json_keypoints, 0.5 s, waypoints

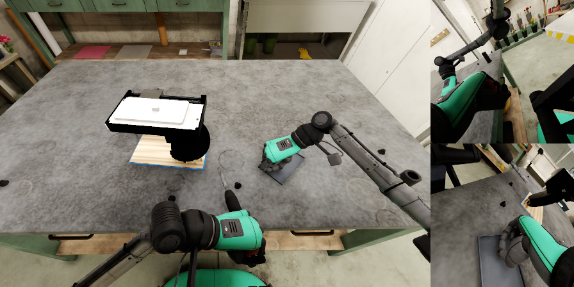R 457 -193 2, -1 5 -100, -14 99 5, 0, tips 18 40 106, 19 53 108, 7 45 64, -10 42 57, -21 41 52. L 207 -85 66, -13 -31 -94, -21 94 -28, 0, tips 36 -64 103, 20 -36 70, 5 -35 70, -9 -32 64, -22 -32 60. Base. Camera 137 -1 530, 64 -1 -77, -1 -100 0
{"right": {"points": [458.4, -198.3, 121.5, 458.9, -202.4, 1.2, 456.0, -182.6, 2.1], "thumb": [17.9, 40.2, 105.9], "index": [19.0, 53.2, 107.5], "middle": [6.6, 44.5, 64.2], "ring": [-10.1, 42.5, 57.3], "little": [-21.4, 41.0, 52.4]}, "left": {"points": [222.9, -48.4, 179.0, 204.6, -76.1, 63.3, 208.8, -94.8, 68.8], "thumb": [35.6, -63.6, 102.7], "index": [19.9, -36.3, 70.1], "middle": [5.3, -35.1, 69.6], "ring": [-9.2, -31.8, 63.8], "little": [-22.2, -31.8, 59.6]}, "base": [0.0, 0.0, 0.000]}

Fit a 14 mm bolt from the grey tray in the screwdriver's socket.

{"right": {"points": [477.6, -218.2, 138.8, 472.4, -224.2, 18.6, 483.4, -207.5, 19.0], "thumb": [18.3, 42.7, 104.5], "index": [19.8, 51.2, 105.9], "middle": [6.6, 44.6, 64.1], "ring": [-10.5, 42.0, 57.7], "little": [-20.8, 40.1, 53.3]}, "left": {"points": [222.0, -48.6, 180.3, 204.5, -75.8, 64.3, 208.7, -94.6, 69.8], "thumb": [34.3, -65.0, 102.2], "index": [21.5, -45.4, 55.1], "middle": [4.8, -43.1, 57.5], "ring": [-9.5, -44.7, 55.1], "little": [-21.9, -39.8, 50.4]}, "base": [-0.2, 0.0, 0.000]}
